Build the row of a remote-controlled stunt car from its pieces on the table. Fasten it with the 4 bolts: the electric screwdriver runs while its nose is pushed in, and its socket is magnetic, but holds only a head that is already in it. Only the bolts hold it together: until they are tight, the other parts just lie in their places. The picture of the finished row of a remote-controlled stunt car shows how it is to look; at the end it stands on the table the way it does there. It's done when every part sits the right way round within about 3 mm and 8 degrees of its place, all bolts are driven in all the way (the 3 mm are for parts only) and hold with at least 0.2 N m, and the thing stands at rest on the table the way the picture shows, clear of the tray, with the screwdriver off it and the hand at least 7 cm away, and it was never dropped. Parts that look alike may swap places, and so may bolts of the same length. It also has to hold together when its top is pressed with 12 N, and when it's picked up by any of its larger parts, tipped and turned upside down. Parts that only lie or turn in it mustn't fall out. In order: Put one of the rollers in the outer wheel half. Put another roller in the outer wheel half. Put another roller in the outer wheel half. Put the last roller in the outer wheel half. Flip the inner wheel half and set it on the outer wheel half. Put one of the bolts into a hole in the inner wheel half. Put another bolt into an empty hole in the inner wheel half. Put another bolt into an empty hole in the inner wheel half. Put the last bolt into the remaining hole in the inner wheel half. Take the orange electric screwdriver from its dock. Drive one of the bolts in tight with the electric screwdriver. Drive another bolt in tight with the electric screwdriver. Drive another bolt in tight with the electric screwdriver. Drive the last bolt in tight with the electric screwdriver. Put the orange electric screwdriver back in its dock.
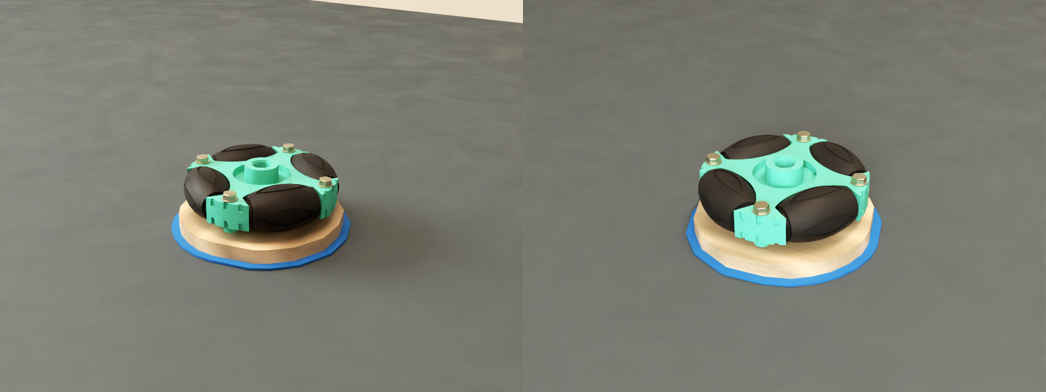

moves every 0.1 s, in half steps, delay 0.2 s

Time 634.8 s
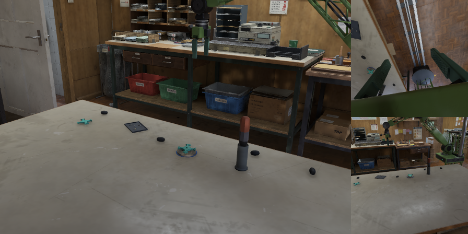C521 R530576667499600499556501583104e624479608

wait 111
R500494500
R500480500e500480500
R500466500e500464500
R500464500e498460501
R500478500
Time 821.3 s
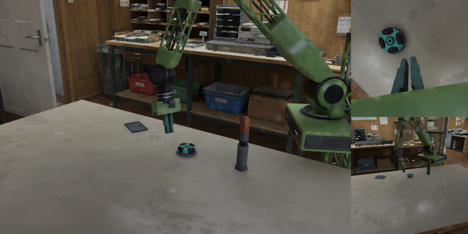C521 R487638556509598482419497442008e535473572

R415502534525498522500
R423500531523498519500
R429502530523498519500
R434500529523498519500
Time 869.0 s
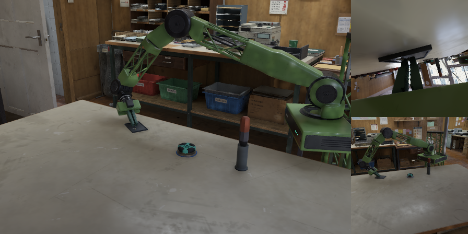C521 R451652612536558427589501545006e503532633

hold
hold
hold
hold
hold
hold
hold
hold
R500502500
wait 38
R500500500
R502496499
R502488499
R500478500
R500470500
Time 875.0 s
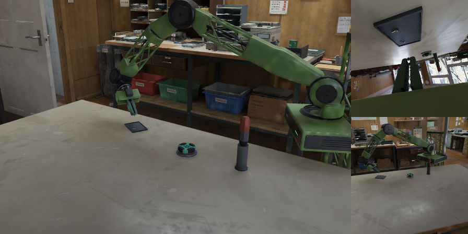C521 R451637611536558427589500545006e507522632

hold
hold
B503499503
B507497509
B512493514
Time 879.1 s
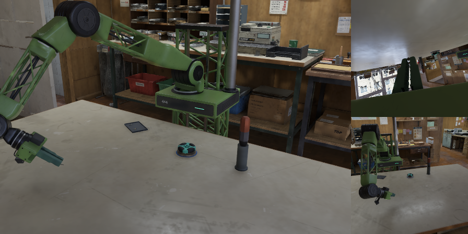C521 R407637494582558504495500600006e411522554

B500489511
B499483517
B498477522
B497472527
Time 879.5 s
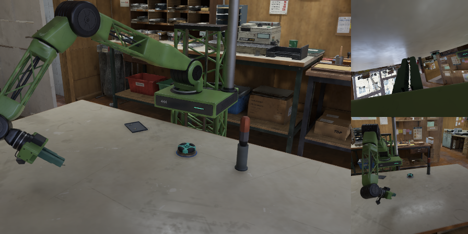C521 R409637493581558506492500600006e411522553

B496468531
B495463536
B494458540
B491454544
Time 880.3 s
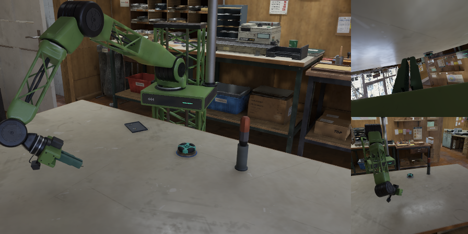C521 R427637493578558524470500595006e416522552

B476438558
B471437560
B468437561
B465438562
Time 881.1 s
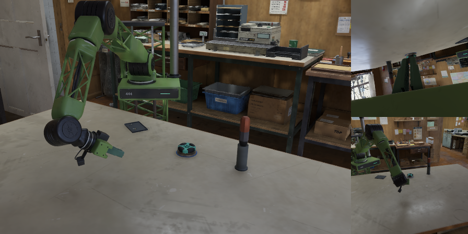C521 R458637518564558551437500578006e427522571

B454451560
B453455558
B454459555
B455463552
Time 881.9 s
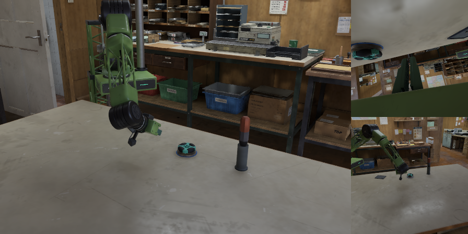C521 R486637570543558570415500552006e440522608

B469483535
B473487530
B477490525
B482492521
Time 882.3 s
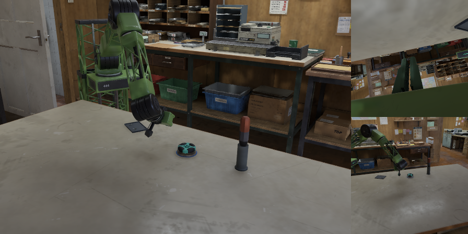C521 R495637591534558574409500542006e444522624

B486494516
B491496510
B495498505
hold
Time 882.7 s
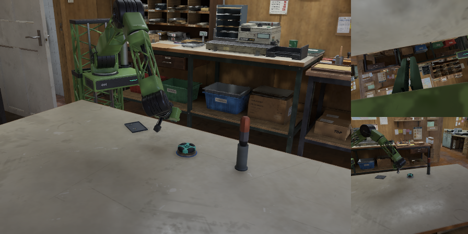C521 R499637603530558576407500536006e446522631

hold
hold
hold
hold
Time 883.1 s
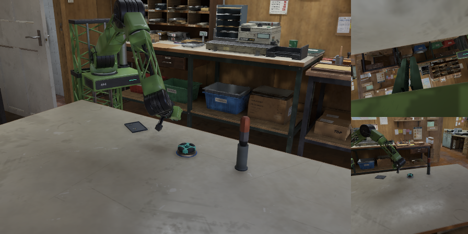C521 R499637604529558576407500536006e446522632

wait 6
R501500497498500501500
R503500489492500503500
R505502481486498504500
R506502475482498504500
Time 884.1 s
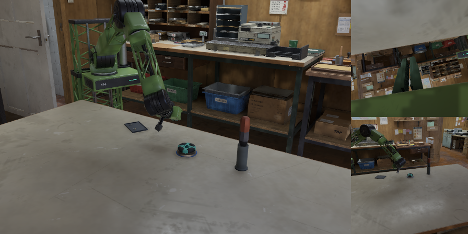C521 R499637603529559575407500536006e446522632

R508504464473498505500
R511502453460498508500
R515502444451496512500
R518504437444496516500
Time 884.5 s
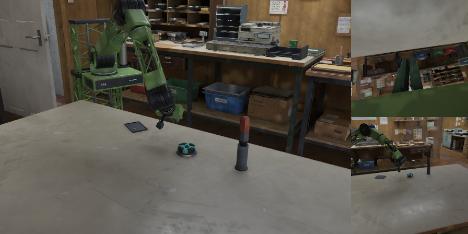C521 R501638597526572564406503534006e448517635

R517506433438496517500
R512502432436494518500
R513502433439492519500
R516502431439492519500
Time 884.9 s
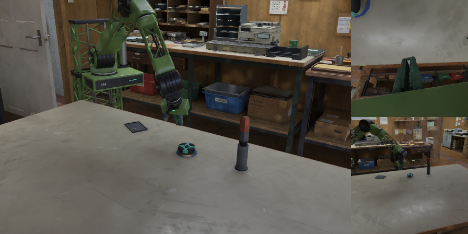C521 R504639583515594529405506529006e453507644

R515502437443494519500
R513500445451496516500
R512502450457496515500
R511500453462496514500
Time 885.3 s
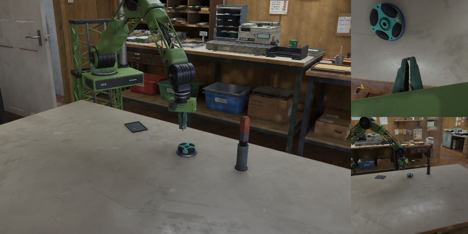C521 R507640569501599488403503523006e460504651

R510500456465496512500
R509500461473496510500
R508502471483498506500
R507504481490500504500
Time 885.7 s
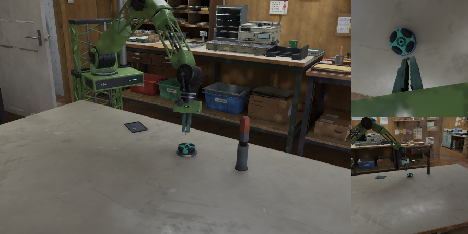C521 R509640559492592463402500519006e466506653

R504506491
R501506497
hold
hold
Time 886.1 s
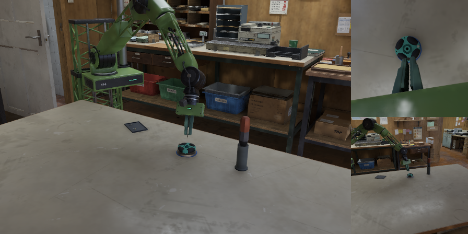C521 R511641555490590457402499519006e467508653

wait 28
R500502500
R501506502
R503512505
R504518507
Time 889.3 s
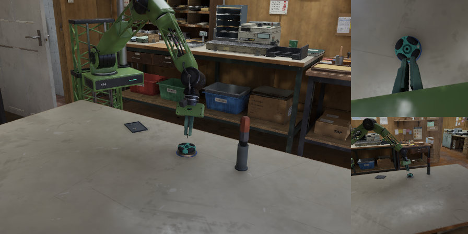C521 R510642555491590457402499519006e467508652

R504522507
R503520505
R501514502
R500508500
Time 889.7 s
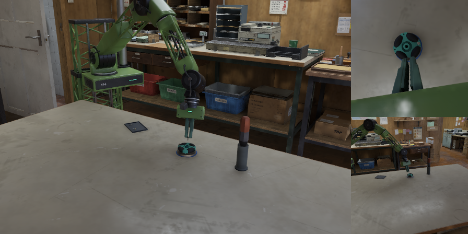C521 R511646557491590457402499519006e469510652

R500506500
hold
hold
hold
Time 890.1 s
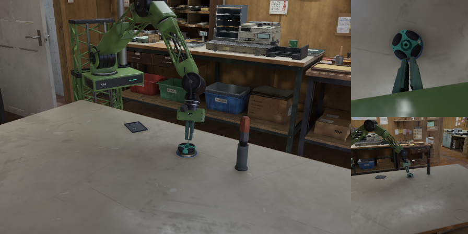C521 R511648557490590457402499519006e469511652

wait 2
R500502500
R500504500
R500506500
R500506500
hold
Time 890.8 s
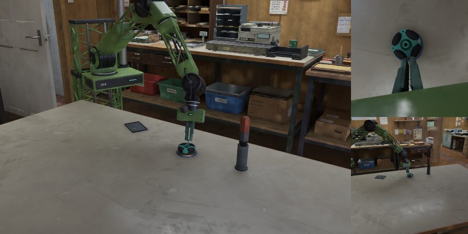C521 R511648557490590457402499519006e469512651

R500504500
R500504500
R500506500
R500504500
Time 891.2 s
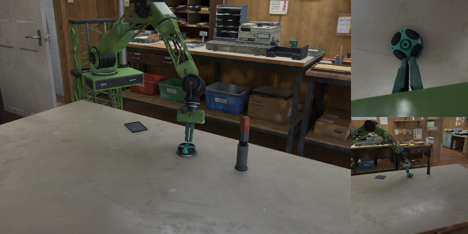C521 R511650557490590457402499519006e469512651

R500504500
R500504500
R500504500500500500500
hold
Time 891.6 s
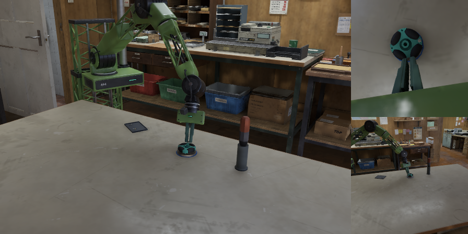C521 R511650557490590457402499519006e470513651

hold
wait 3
R500504500500500500514
R500502500500500500506
R500500500
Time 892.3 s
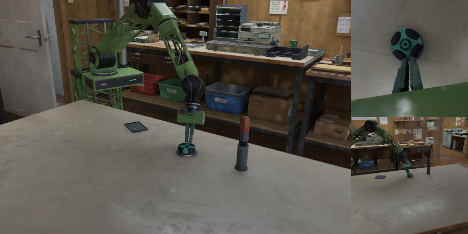C521 R511650556490590457402499519006e470513651

hold
hold
hold
hold
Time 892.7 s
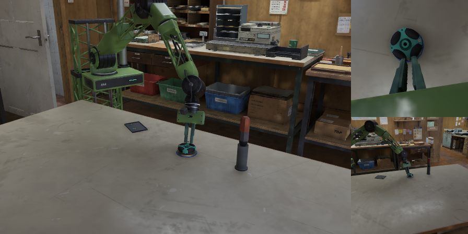C521 R511650557490590457402499519012e470513651

hold
hold
hold
hold
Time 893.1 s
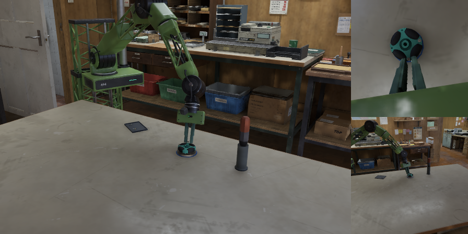C521 R511650556490590457402499519012e470513651

hold
hold
hold
hold
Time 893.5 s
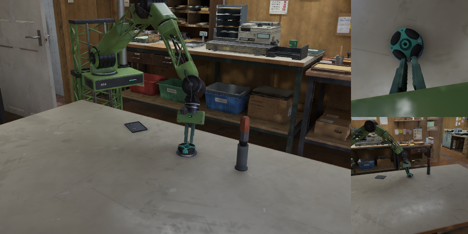C521 R511650556490590457402499519012e470513651

hold
hold
hold
hold
hold
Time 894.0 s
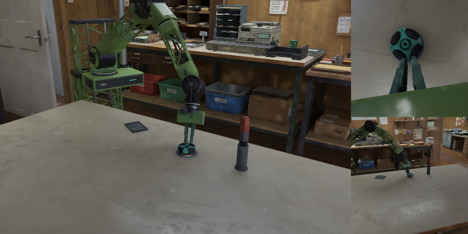C521 R511650556490590457402499519012e470513651

hold
hold
hold
hold
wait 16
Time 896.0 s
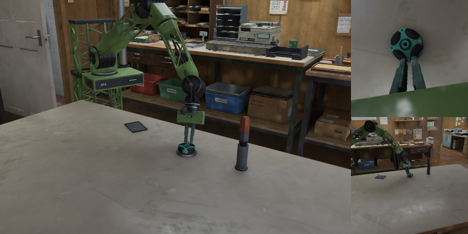C521 R511650556490590457402499519012e470513651

hold
hold
hold
hold
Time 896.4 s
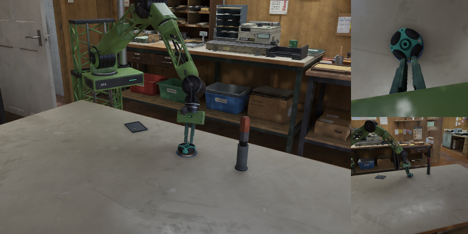C521 R511650556490590457402499519012e470513651

hold
hold
hold
hold
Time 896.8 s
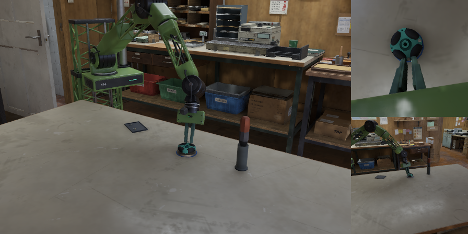C521 R511650556490590457402499519012e470513651

hold
hold
hold
hold
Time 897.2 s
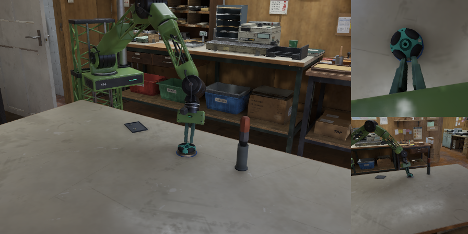C521 R511650556490590457402499519012e470513651

hold
hold
hold
hold
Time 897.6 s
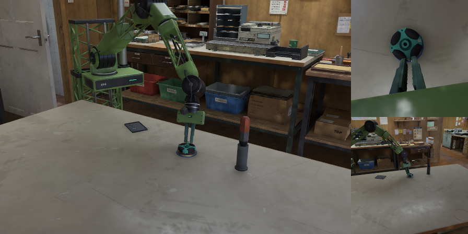C521 R511650556490590457402499519012e470513651

hold
hold
hold
hold
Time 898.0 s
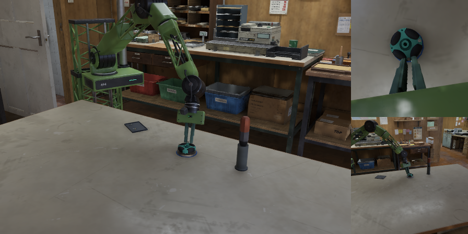C521 R511650556490590457402499519012e470513651

hold
hold
hold
hold
hold
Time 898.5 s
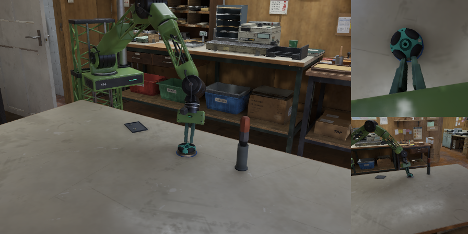C521 R511650556490590457402499519012e470513651

hold
hold
hold
hold
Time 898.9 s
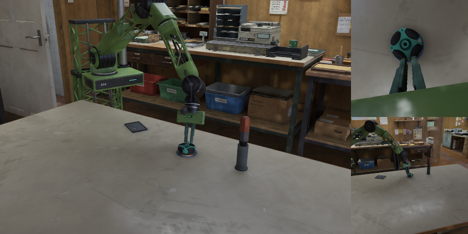C521 R511650556490590457402499519012e470513651

hold
hold
hold
hold
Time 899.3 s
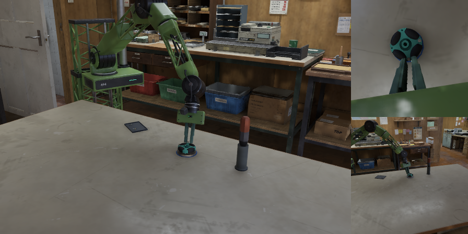C521 R511650556490590457402499519012e470513651

hold
hold
hold
hold
hold
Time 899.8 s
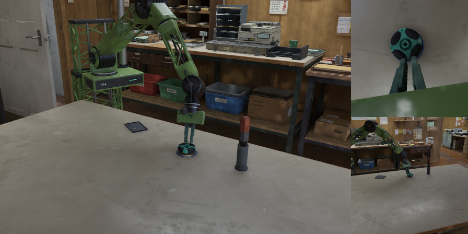C521 R511650556490590457402499519012e470513651

hold
hold
hold
hold
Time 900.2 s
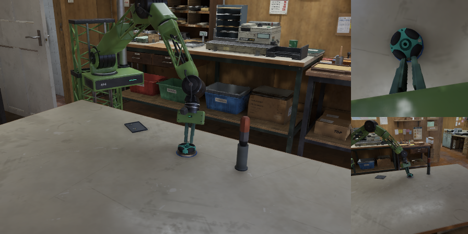C521 R511650556490590457402499519012e470513651

hold
hold
hold
hold
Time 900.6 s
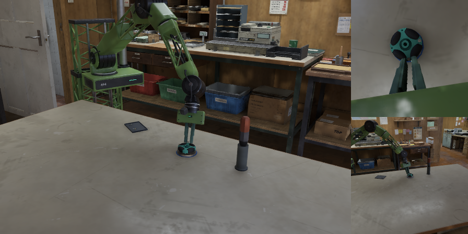C521 R511650556490590457402499519012e470513651

hold
hold
hold
hold
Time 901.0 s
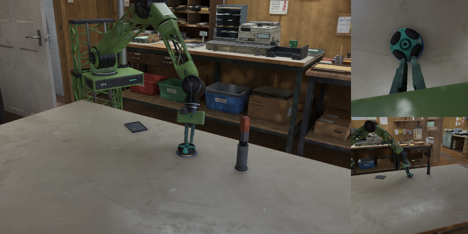C521 R511650556490590457402499519012e470513651

hold
R500496500
R500488500
R498480501501498502500
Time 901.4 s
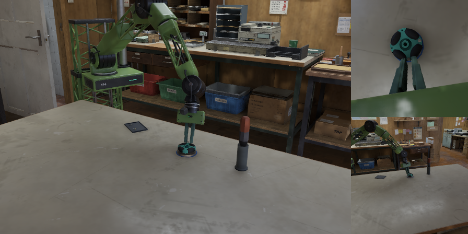C521 R511650556490590457402499519012e470512651

R496472505504496507500
R486468511508490514500
R469466526515482521500
R451470542522474528500
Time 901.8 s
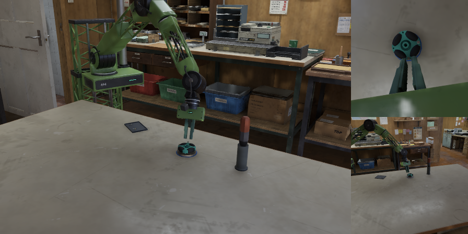C521 R510644558487590459401493515012e469509653

R438482552527470535500
R432494557531468539500
R432500557535466537500
R433500556538466535500
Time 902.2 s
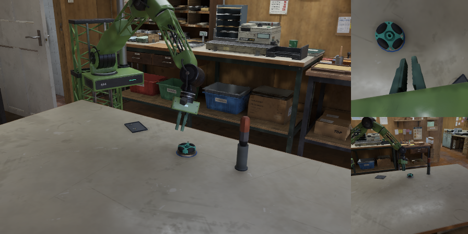C521 R497640568472592472406468489012e466503655

R435502554540466534500
R438502552540466534500
R443498552542468530500
R445500551544468529500
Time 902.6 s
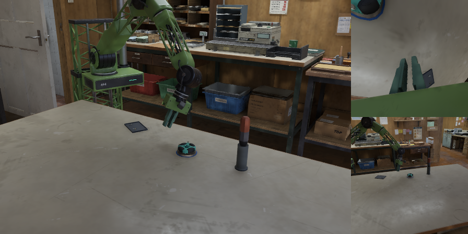C521 R483639580455588488423455455012e465503655

R440500551546470528500
R441500553547470527500
R441500553551472525500
R439504554551474522500
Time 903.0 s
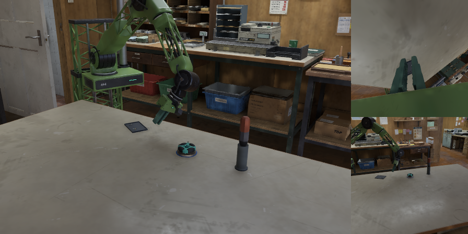C521 R470639591439579503447462424012e465505653

R437512553553476521500
R443518549549478519500
R458528535539484513500
R475528520527490509500
